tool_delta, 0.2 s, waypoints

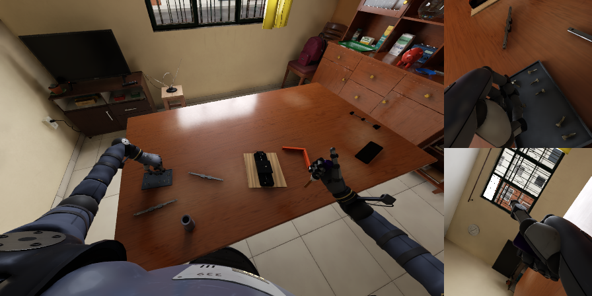R 316 438 295, -93 -29 23, 28 -13 95, 0, tips 66 97 77, 21 34 77, 5 31 67, -11 28 62, -27 38 70. L -337 686 393, 2 98 -19, -99 -1 -15, 0, tips 18 -41 105, 20 -53 107, 7 -45 63, -10 -43 56, -22 -42 51. Base. Head 9 50. Camera 696, 0 77 64, 100 0 0

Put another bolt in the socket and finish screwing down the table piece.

R500500500500500500500t498499503i501500494m500502495r499502496l500500497 L501501494t501495498i500505497m500500500r500500500l500500500 B500500500 E500500
